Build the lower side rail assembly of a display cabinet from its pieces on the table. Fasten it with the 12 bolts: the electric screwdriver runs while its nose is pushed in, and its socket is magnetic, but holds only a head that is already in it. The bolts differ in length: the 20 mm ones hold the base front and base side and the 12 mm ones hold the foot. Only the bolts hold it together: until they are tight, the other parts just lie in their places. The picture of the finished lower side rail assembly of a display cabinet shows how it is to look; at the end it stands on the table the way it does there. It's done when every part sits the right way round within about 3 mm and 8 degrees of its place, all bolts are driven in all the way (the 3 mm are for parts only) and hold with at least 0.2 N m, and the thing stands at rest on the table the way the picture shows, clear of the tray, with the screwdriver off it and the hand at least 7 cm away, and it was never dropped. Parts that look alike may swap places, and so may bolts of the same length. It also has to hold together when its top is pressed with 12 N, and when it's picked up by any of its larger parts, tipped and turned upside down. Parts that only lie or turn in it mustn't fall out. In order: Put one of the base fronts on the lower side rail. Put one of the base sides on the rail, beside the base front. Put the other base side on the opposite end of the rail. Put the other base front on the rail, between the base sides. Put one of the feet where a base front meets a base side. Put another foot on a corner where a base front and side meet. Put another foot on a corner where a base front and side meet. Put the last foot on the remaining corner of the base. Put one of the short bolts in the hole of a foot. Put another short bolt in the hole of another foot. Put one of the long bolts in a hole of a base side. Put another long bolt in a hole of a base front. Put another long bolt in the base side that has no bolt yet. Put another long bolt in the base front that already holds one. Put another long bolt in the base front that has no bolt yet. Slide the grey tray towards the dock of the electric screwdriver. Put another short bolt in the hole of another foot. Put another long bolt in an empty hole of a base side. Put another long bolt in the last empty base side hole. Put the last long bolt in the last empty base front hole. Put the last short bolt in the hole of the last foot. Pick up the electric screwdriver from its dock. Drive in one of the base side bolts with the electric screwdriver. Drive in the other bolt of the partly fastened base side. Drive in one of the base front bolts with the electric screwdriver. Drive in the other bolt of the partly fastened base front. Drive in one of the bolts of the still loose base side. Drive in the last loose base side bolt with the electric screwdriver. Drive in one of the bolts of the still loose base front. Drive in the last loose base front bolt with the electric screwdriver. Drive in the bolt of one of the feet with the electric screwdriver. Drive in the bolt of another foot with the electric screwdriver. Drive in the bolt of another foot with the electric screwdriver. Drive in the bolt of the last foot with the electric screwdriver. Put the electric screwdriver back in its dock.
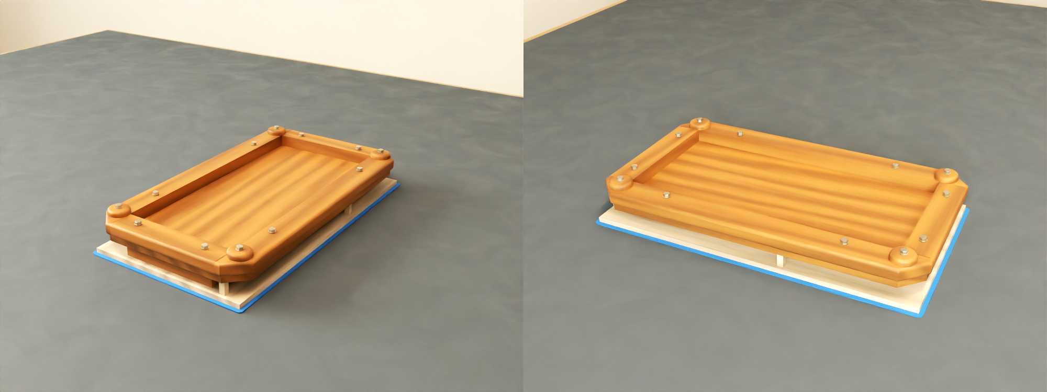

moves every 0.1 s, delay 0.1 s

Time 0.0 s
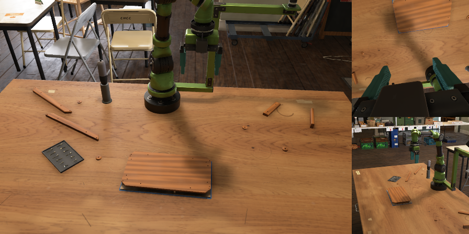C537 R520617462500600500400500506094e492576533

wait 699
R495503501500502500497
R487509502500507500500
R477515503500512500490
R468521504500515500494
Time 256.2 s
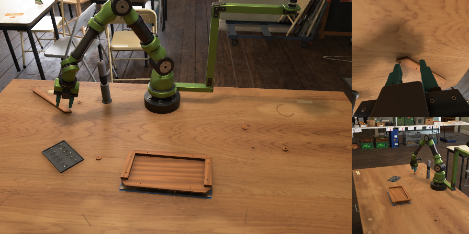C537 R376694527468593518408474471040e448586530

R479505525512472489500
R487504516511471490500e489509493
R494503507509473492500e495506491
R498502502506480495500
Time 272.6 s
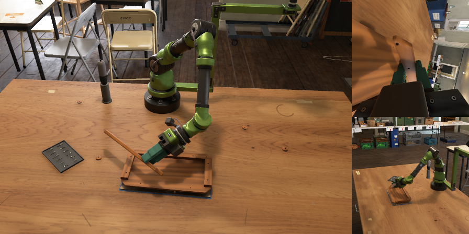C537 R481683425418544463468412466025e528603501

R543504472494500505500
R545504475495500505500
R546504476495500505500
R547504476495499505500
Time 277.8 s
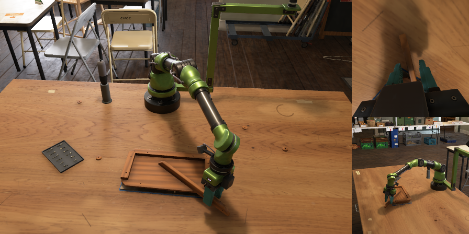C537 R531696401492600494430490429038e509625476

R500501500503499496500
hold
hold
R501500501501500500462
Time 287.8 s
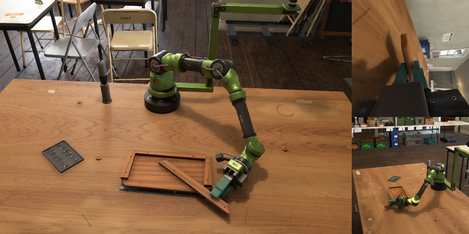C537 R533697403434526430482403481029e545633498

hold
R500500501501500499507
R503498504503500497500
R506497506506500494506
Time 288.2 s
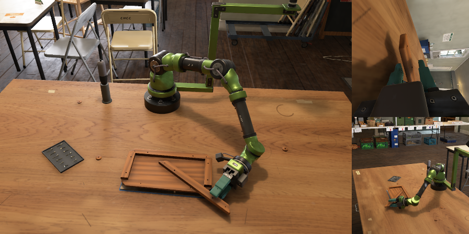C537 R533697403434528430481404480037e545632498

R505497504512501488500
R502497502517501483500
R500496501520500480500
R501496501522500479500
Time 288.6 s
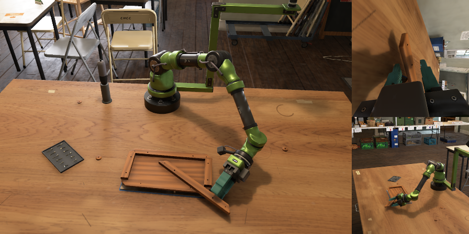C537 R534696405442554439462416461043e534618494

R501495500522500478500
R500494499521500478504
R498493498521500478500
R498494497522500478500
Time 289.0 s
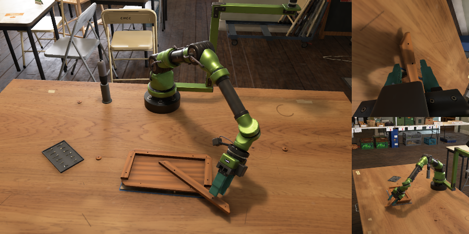C537 R535693405465586463440449438044e517613486

R496495497522499478500
R492496501521499479494
R481498513516500484500
R472500525509500491500
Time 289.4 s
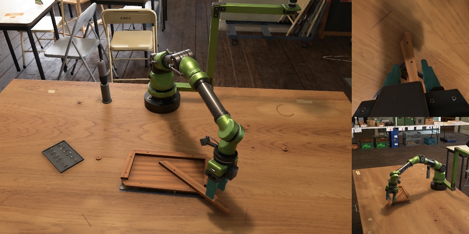C537 R532691405495600494431492428047e503617479

R472501527504500496504
R476502524
R482502517
R489501511
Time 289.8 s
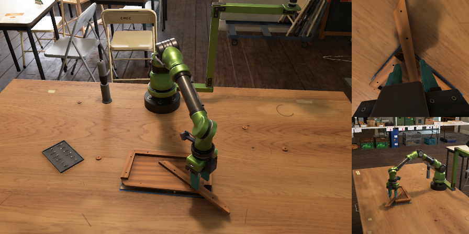C537 R521691414501600500431500428041e495607483

R495501506
R497501503
R499500501
hold
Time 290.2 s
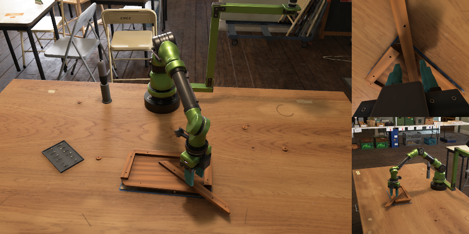C537 R517692418500600500431500428041e493604485

hold
hold
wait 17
R500501500
R500505501
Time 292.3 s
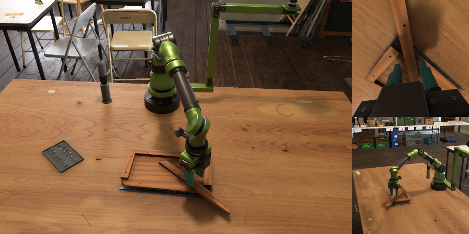C537 R518691418500600500431500428041e493604485

R499511501
R499514501
R499514500
R500511500
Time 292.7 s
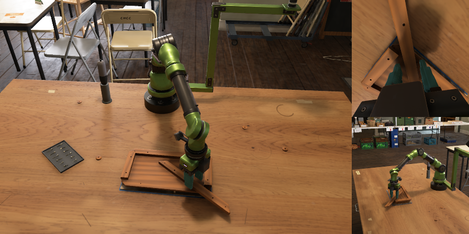C537 R517697418500600500431500428041e493606484

R500508500
R500505500
hold
hold
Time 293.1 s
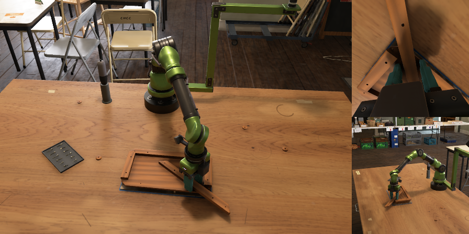C537 R517699418500600500431500428041e493607483

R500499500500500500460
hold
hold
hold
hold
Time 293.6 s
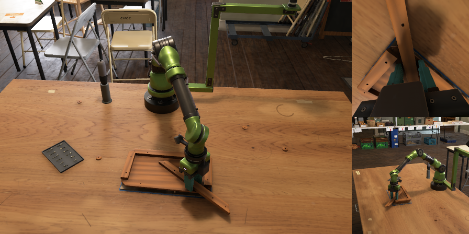C537 R517699418500600500431500428028e493607483

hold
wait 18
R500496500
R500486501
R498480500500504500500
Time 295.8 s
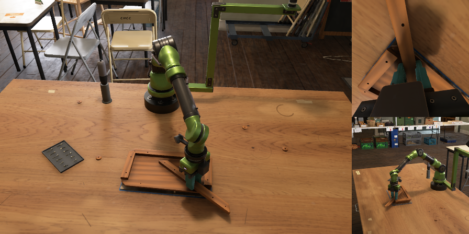C537 R517698418500600500431500428025e493607483

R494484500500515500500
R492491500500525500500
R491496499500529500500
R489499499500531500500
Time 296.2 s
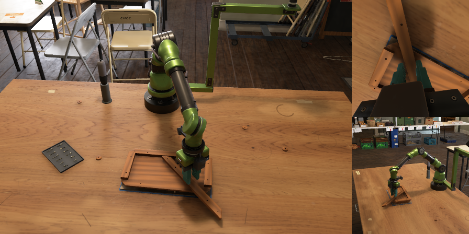C537 R515692418500600500414500449026e493603486

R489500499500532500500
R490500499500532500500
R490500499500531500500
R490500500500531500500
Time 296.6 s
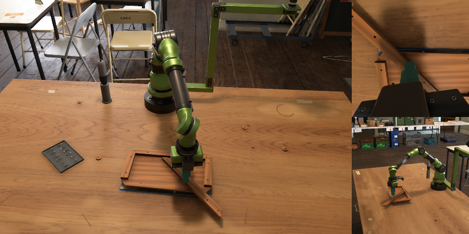C537 R509692417500600500400500502000e494602487

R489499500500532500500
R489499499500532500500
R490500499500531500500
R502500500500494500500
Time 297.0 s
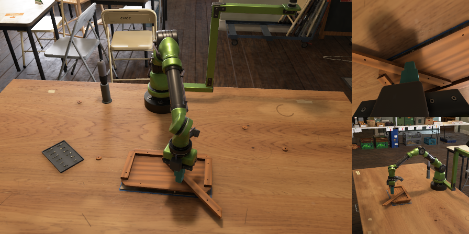C537 R505691417500600500413500549000e495602487

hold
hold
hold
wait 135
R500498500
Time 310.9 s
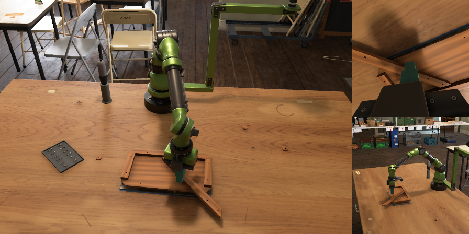C537 R506691417500600500406500533000e495602487

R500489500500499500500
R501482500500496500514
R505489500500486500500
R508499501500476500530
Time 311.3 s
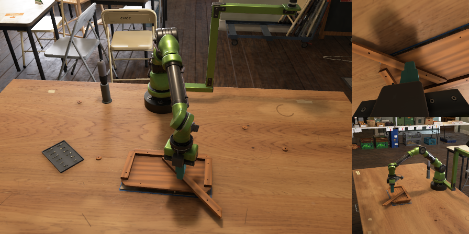C537 R507686417500600500404500528000e494601488

R510504501500470500500
R511506501500468500533
R511507501500469500500
R510507501500470501500
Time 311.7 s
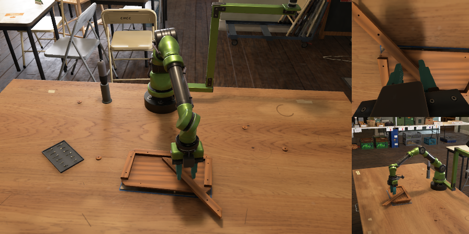C537 R512689418500600500403500476040e494602487

R510506501500473500500
R508504500500477500500
R505503500500484500500
R504502500500491500500
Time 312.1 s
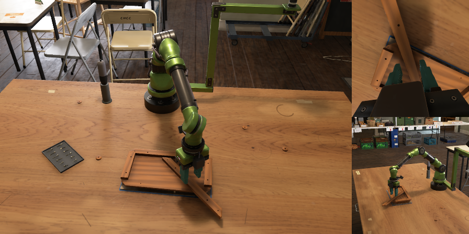C537 R515691418500600500417500444040e494603486

R502501500500496500500
R501500500500498500500
hold
hold
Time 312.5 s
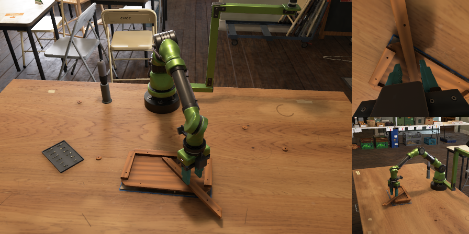C537 R516691418500600500420500441040e494603486

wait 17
R500503501
R500508501
R500513500
R499515500
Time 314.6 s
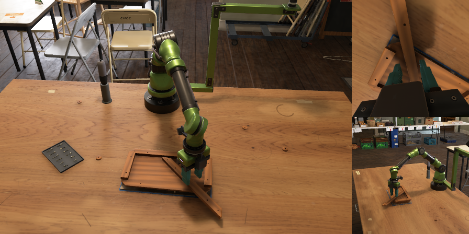C537 R516693418500600500420500441040e494604486

R499514500
R499511500
R500507500
hold
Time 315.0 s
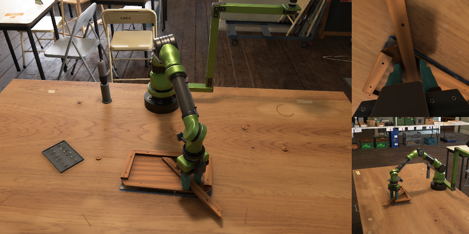C537 R515699418500600500419500441040e494606484

hold
R500500500500500500460
hold
hold
hold
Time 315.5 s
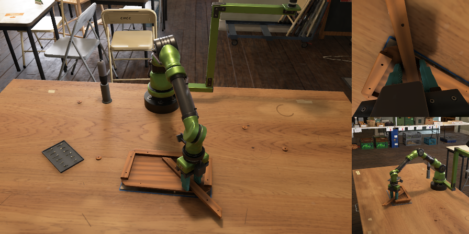C537 R516699418500600500419500441027e494606484

hold
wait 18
R500498500
R500489500
R499480500500502500500
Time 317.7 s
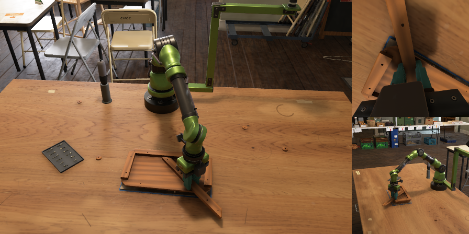C537 R515699418500600500419500441025e494605484

R495481499500512500500
R492489499500523500500
R490495499500529500500
R490499500500532500500
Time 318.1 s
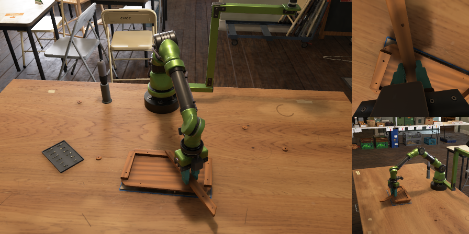C537 R513692418500600500408500462025e494603486

R490500500500533500500
R489500499500532500500
R489499499500532500500
R489499499500532500500
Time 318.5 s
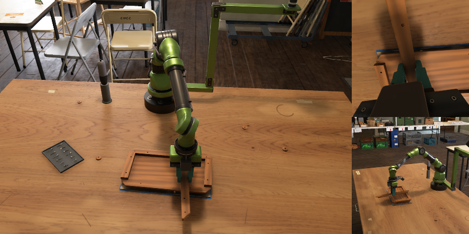C537 R508692417500600500401500511025e495602487

R489500499500532500500
R490500499500533500500
R490500499500533500500
R489500499500532500500
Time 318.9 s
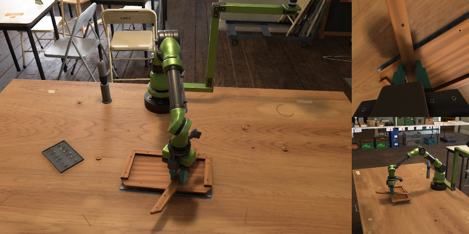C537 R504692417500600500419500559025e496602487

R489499499500532500500
R490499499500532500500
R490500499500533500500
R489500499500532500500
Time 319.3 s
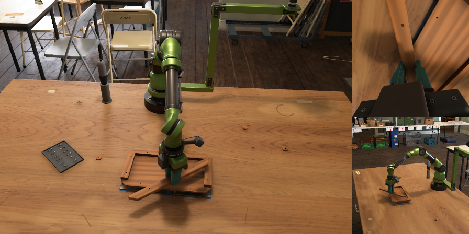C537 R499691416500600500451500587025e497602487

R489500499500530501500
R490501499500528500500
R493506500500522500500
R495511500500515500500
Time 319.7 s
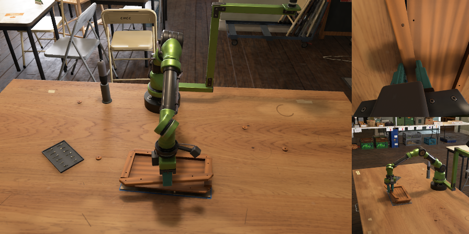C537 R495692416500600500497500600025e498603487

R498512500500508500500
R499511500
R500508500
R500505500
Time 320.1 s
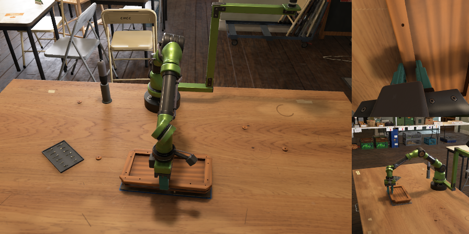C537 R494697416500600500511500599025e499605485

hold
hold
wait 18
R501501500
hold
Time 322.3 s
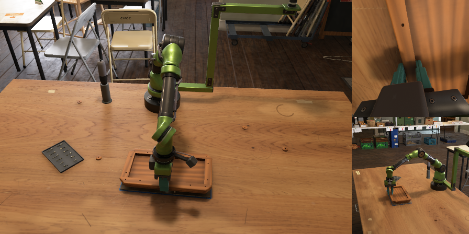C537 R494698416500600500511500599025e499606485

R500502501
R500503501
R500502501
R500502501
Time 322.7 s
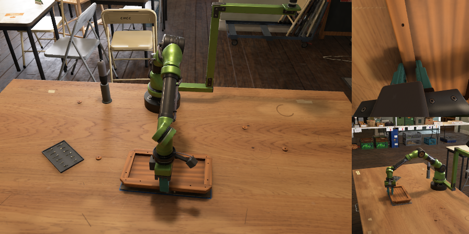C537 R494699416500600500511500599025e499606485

R500502502
hold
R500502502
R500502502
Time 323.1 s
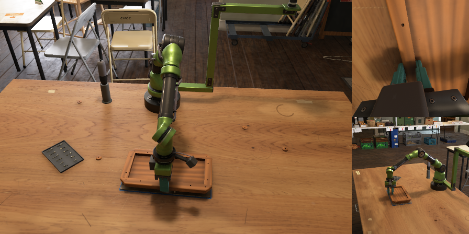C537 R494699416500600500511500599025e499605485

hold
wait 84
R500501501501501500514
R500501501501501500511
hold
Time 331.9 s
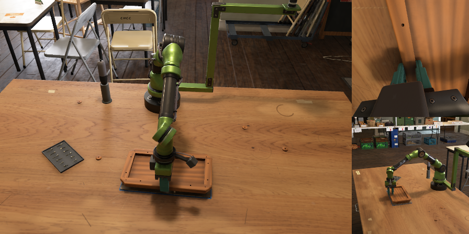C537 R494699417500600500511500599025e499605485

hold
R500499500
R500491500
R498481501
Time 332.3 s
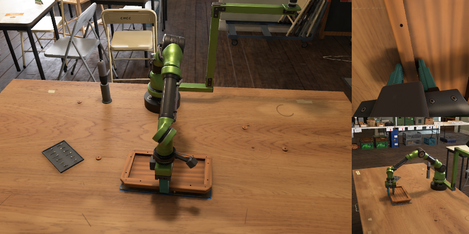C537 R494699417500600501512499599036e499605485

R487478508
R473480517
R464484523
R461487525500500500503
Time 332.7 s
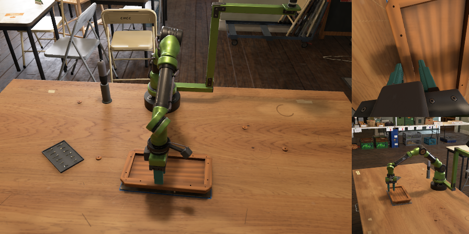C537 R487691421500600500512500599036e496599490

R459492526
R458496527
R458499527500500500496
R459502527500500500495
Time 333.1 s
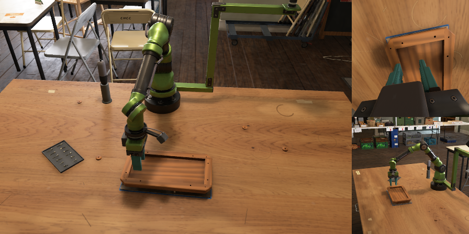C537 R467687433500600500512500599039e487591498

R458505527
R457507526501500500505
R458511526
R460515526
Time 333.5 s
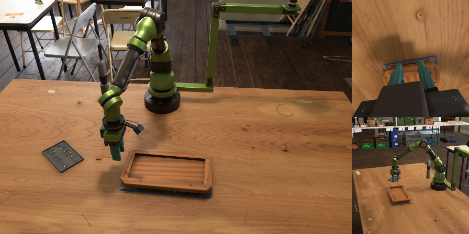C537 R447689444500600500512500599034e479589501

R465516523
R471515518
R479512513
R487508508
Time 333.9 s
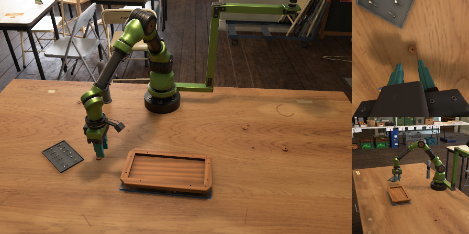C537 R433696453500600500512499599034e472591500

R493504504
R496502502
hold
R499500500
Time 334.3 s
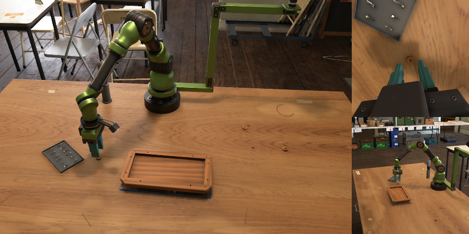C537 R430698455500600500512500599034e471592500

hold
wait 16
R500503500
R500509500499499500500
R500513501e493504498
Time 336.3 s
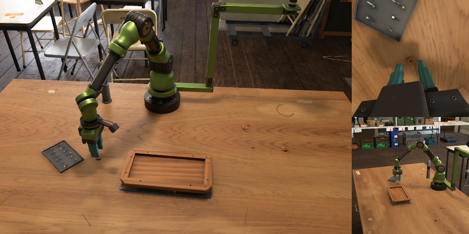C537 R429699455500600500511500599034e470593499

R500515501
R500513500
R500510500
R500506500
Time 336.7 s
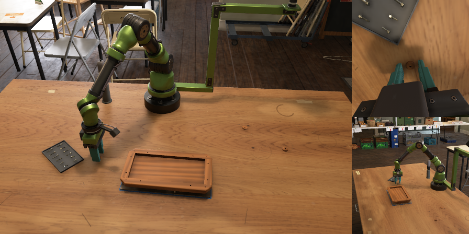C537 R429705455500600500511500599034e468595497

hold
hold
R500500500500500500466
hold
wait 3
